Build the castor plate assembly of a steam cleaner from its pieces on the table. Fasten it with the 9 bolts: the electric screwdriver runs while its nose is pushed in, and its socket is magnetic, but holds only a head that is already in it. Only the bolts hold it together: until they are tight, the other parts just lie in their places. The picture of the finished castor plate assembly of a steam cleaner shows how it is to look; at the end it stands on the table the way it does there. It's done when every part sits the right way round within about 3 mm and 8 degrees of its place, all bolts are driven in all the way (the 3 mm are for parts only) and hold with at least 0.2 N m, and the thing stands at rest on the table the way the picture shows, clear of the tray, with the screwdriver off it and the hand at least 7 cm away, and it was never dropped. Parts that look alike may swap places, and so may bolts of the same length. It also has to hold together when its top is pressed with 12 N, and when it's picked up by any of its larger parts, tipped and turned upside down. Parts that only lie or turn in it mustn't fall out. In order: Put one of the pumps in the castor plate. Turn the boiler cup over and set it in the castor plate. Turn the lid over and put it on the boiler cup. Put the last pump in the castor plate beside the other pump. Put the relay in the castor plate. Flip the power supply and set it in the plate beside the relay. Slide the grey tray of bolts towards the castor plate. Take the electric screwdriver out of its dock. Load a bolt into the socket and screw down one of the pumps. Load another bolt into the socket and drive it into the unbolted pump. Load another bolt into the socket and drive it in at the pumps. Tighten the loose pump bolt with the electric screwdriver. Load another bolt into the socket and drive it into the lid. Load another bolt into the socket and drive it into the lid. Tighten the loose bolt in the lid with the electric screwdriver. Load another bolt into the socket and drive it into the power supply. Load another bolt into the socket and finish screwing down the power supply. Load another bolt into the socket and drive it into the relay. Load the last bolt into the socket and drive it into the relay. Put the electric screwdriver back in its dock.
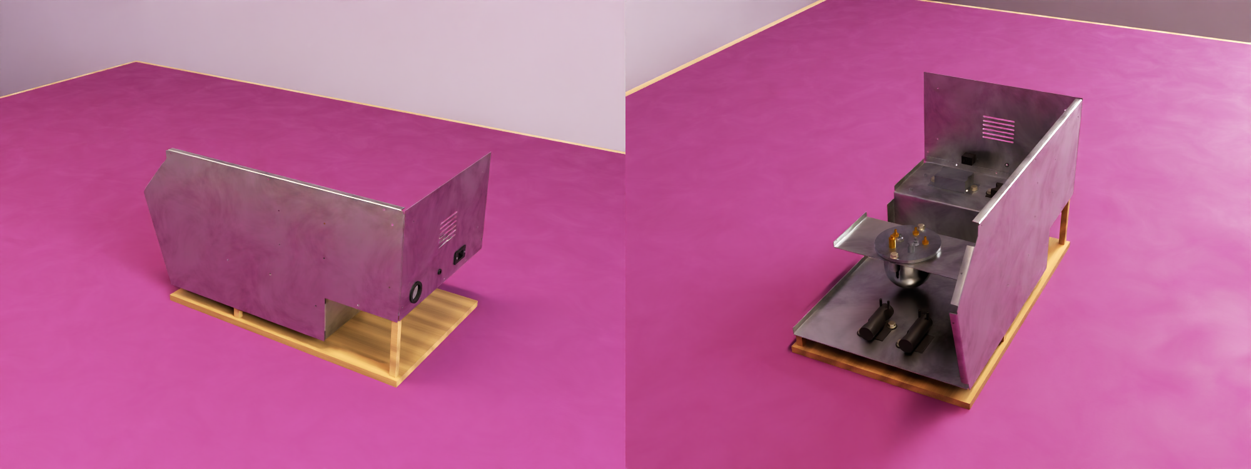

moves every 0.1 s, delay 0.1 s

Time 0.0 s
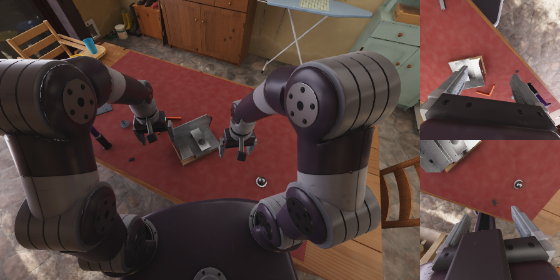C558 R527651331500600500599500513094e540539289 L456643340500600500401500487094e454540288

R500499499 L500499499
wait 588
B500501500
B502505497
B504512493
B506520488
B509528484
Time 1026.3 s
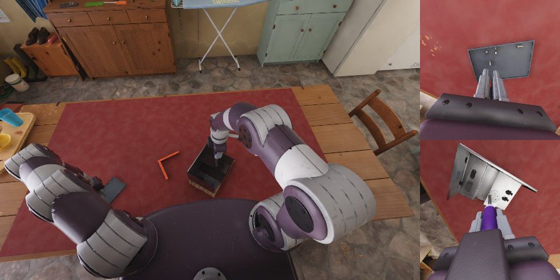C558 R512684348500600500487500599031e531577304 L368732313505600494578500563010e388610300

hold
hold
hold
hold
hold
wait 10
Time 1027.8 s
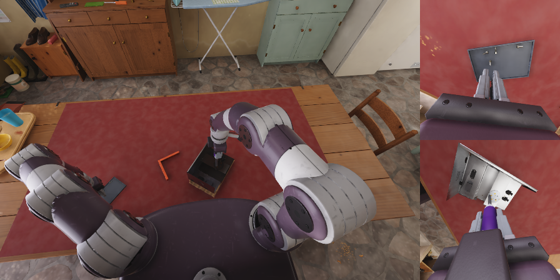C558 R512684348500600500487500599031e531577304 L368732313505600494578500563010e388610300

hold
hold
hold
hold
hold
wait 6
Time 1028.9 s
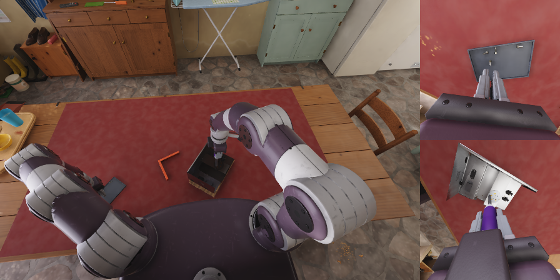C558 R512684348500600500487500599031e531577304 L368732313505600494578500563010e388610300

hold
hold
hold
hold
hold
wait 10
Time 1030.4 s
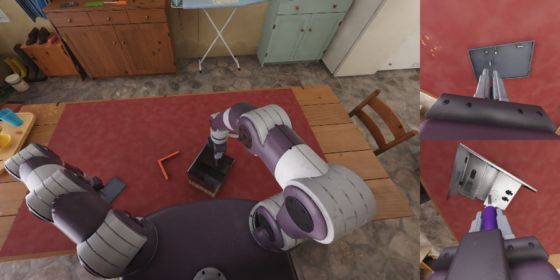C558 R512684348500600500487500599031e531577304 L368732313505600494578500563010e388610300

hold
hold
hold
hold
hold
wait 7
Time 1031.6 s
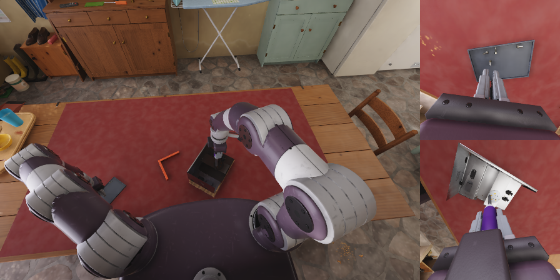C558 R512684348500600500487500599031e531577304 L368732313505600494578500563010e388610300

hold
hold
hold
hold
hold
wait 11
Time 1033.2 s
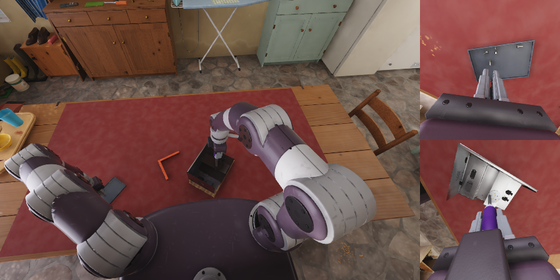C558 R512684348500600500487500599031e531577304 L368732313505600494578500563010e388610300

hold
hold
hold
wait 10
R502499499 L500500499
R502501498 L499503499
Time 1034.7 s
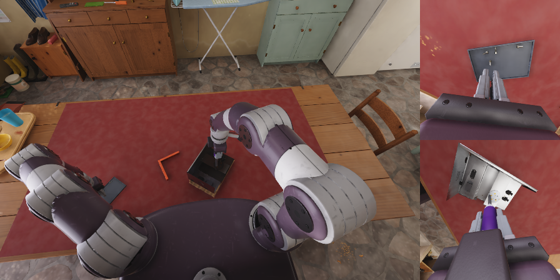C558 R512684348500600500487500599030e531577304 L368732313505600494578500563010e388611300

R502504497e498500504 L499508499
R502507497 L499512499
R502508498 L499514499
R502507498 L500514500
R502505499 L501510500
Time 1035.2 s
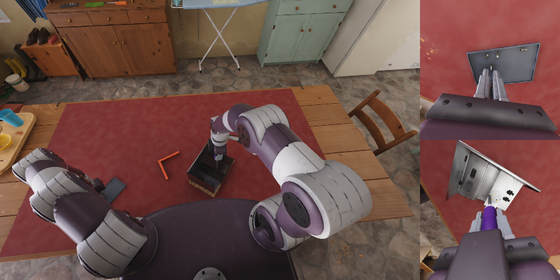C558 R513688348500600500487500599031e531579306 L367738313505600494577500563010e388618300

R502503499 L501506499
R501503499
R501502499 L501500499
R501502499
hold
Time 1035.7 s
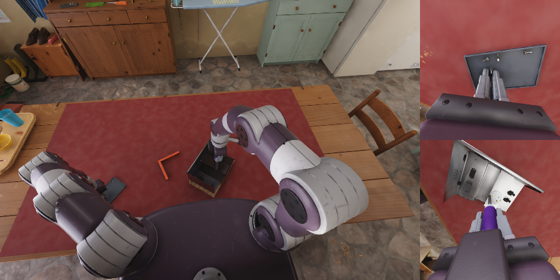C558 R513691348500600500487500599031e531580307 L367741313505600494577500563010e388620300

R501501500
L501498499500500500497
hold
R501501499501500500500 L501499500
hold
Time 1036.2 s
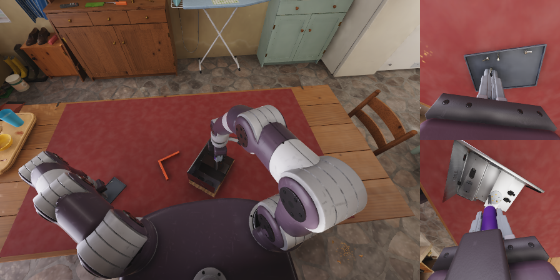C558 R513691348500600500487500599030e530580307 L367741313505600494577500563003e388620300

hold
L501499499
L501500499
L501501499
hold
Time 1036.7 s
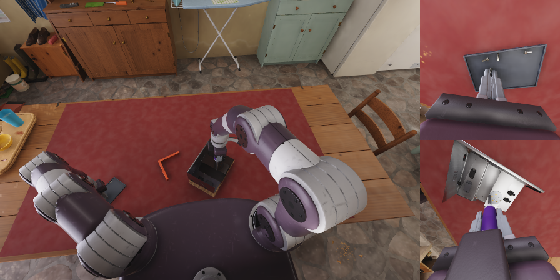C558 R513691348500600500487500599030e530580307 L367741313505600494578500563003e388621300

L501500500500500500495
hold
hold
hold
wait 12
R501499500
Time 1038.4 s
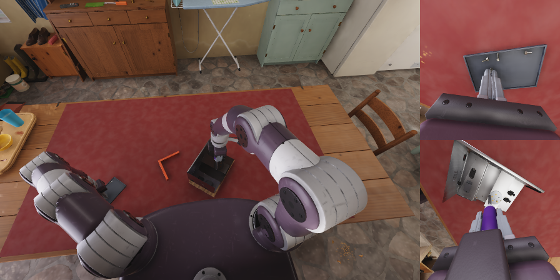C558 R513691348500600500487500599030e530580307 L367741313505600494577500563002e388621300

R501497500
R501493500
R501489499 L501500499
R501488499
R501491499
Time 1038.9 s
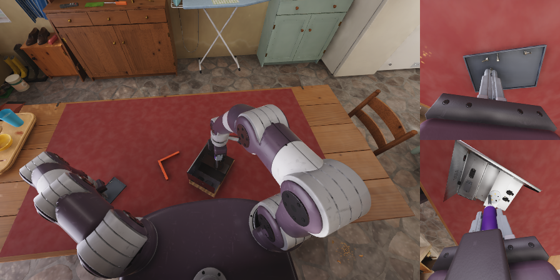C558 R513688348500600501487499599030e531578306 L367741313505600494578500563002e388621300

R501494500
hold
hold
hold
hold
hold
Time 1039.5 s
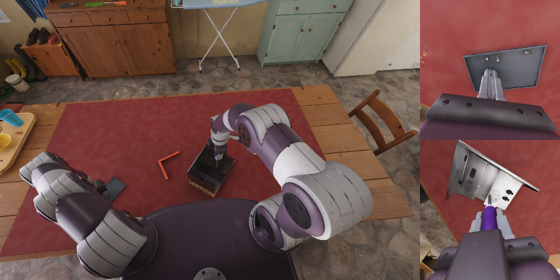C558 R513687348500600501487499599030e531577305 L367741313505600494577500563002e388621300

hold
hold
hold
hold
hold
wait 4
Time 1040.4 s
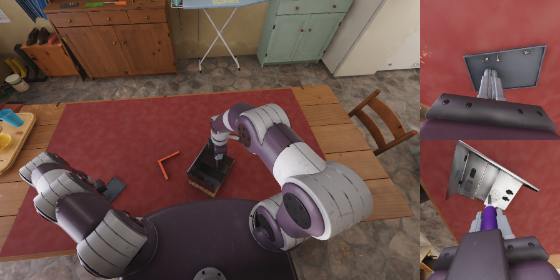C558 R513687348500600501487499599030e531577305 L367741313505600494577500563002e388621300

hold
hold
hold
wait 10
R500499499
R500501499
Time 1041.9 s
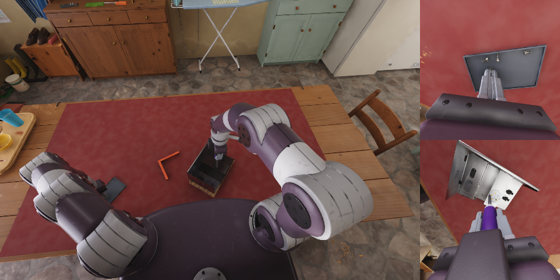C558 R513687348500600500487500599031e531577305 L367741313505600494577500563002e388621300

R500503498
R501505498
R501506499
R501505500
R501503500
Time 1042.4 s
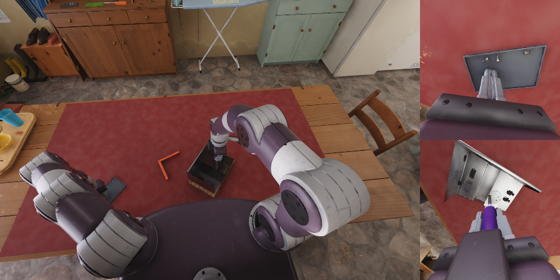C558 R513690348500600500487500599030e530579307 L367741313505600494577500563002e388621300

R501502500
R500501500
R500501500
R501500500
hold
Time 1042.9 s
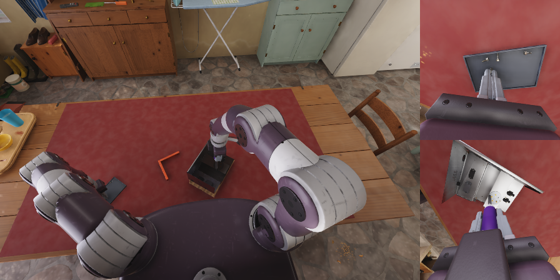C558 R513691348500600500487500599030e530580308 L367741313505600494577500563002e388621300

hold
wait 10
R500499500
R500500499
hold
R501500498
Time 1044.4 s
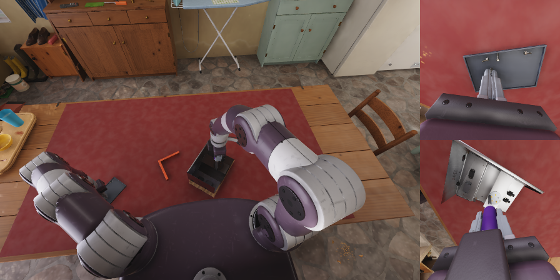C558 R512691348500600500487500599030e530580308 L367741313505600494577500563002e388621300

R501499497
R502499497
R502499499
R503500500
R502499501
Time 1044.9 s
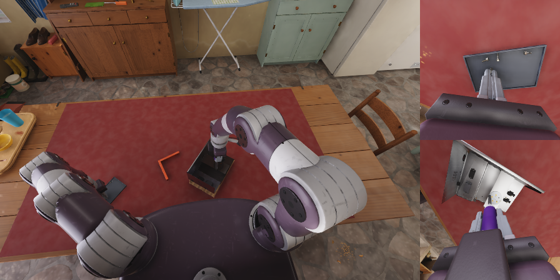C558 R513692348500600501487499599030e530580308 L367741313505600494577500563002e388621300

R501499501
R499500501
R499500500
R499500498
hold
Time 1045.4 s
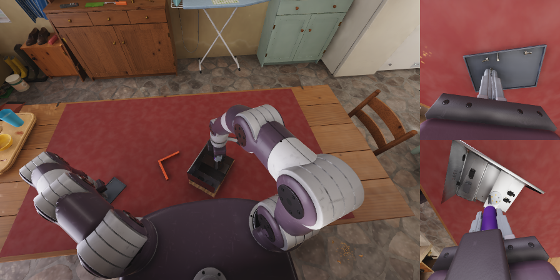C558 R512692348500600500487500599030e530581308 L367741313505600494577500563002e388621300

R500500497
R501501498
R502501499
R503501500
hold
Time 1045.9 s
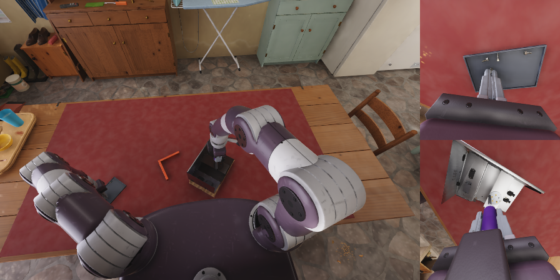C558 R513692348500600501487499599030e530580308 L367741313505600494578500563002e388621300

R501501501
R499501501
R499501500
R499502498
hold
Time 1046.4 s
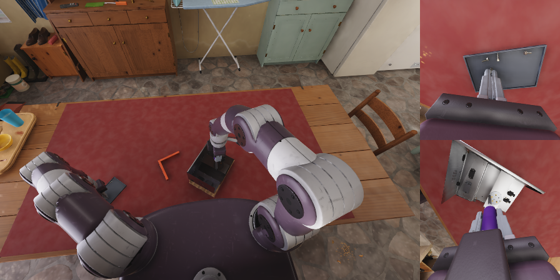C558 R512692348501600500487500599030e529581308 L367741313505600494577500563002e388621300

R500501498
R501501498
R502503499
hold
hold
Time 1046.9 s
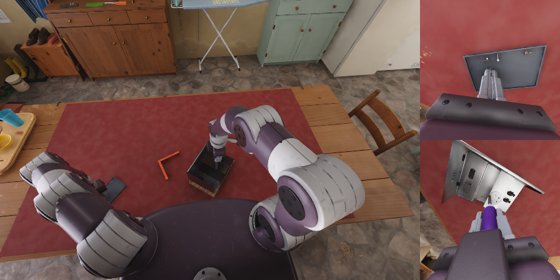C558 R512692348500600501487500599030e529581308 L367741314505600494578500563002e388621300

R501503499
hold
hold
R501502500
hold
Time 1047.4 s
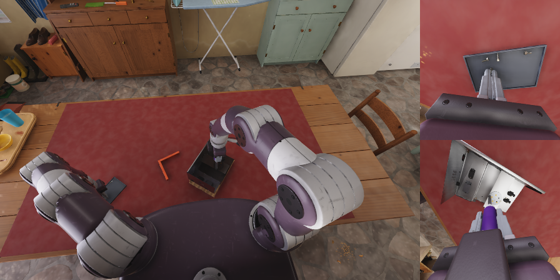C558 R512692348500600500487500599030e529581309 L367741314505600494578500563002e388621300

hold
hold
hold
R501503499
hold
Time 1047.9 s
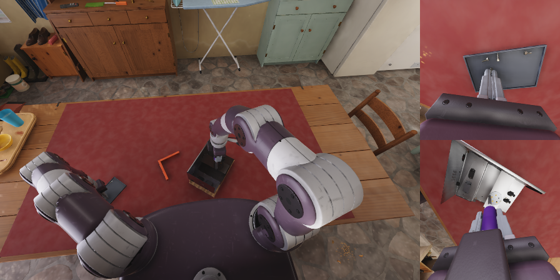C558 R513692348500600500487500599030e529581309 L367741314505600494578500563002e388621300

hold
hold
R501503499
hold
hold
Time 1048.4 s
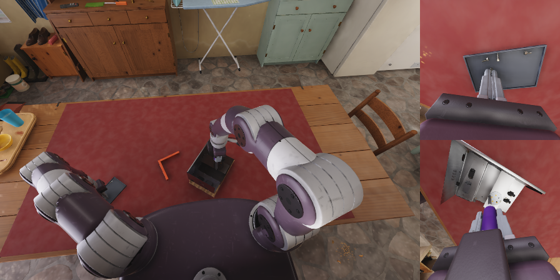C558 R513693348500600500487500599030e529581309 L367741314505600494578500563002e388621300

hold
R501503500
hold
hold
R501503499
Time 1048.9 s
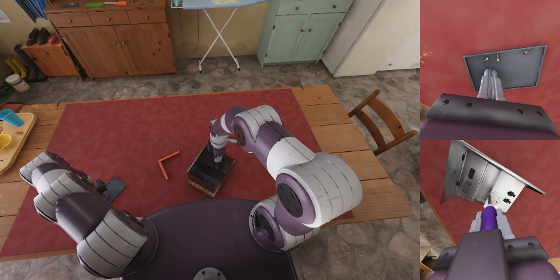C558 R513693348500600500487500599030e529582309 L367741314505600494577500563002e388621300

R500504500
hold
hold
hold
hold
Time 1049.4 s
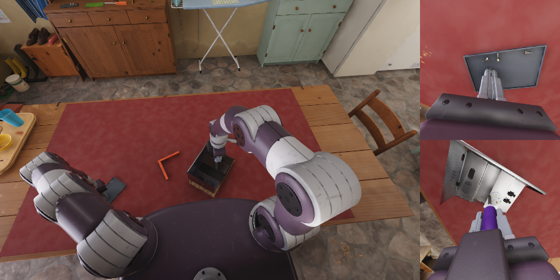C558 R512693348501600500487500599030e529582309 L367741314505600494577500563002e388621300

R501503499
hold
hold
hold
hold
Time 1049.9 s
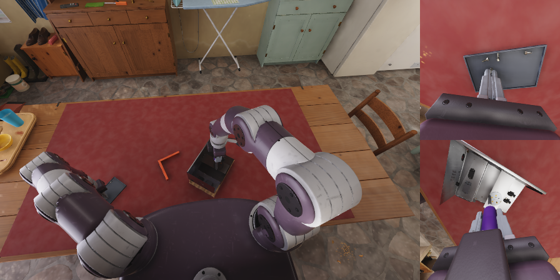C558 R512693348500600500487500599030e529582309 L367741314505600494577500563002e388621300

hold
hold
hold
hold
hold
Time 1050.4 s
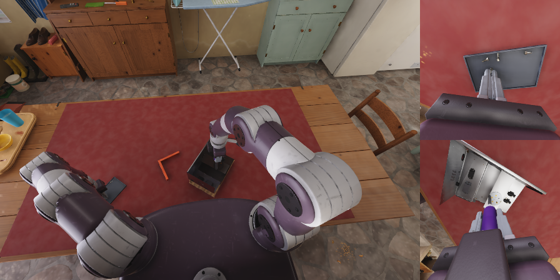C558 R512693348500600500487500599030e529582309 L367741314505600494577500563002e388621300

hold
hold
hold
hold
hold
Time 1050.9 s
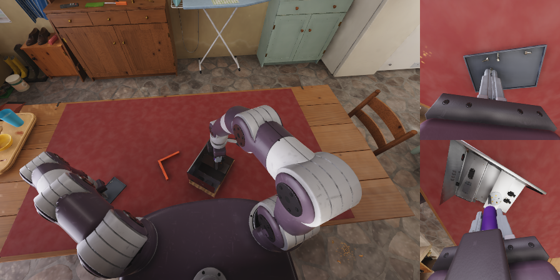C558 R512694348500600500487500599030e529582309 L367741314505600494577500563002e388621300

hold
hold
hold
hold
hold
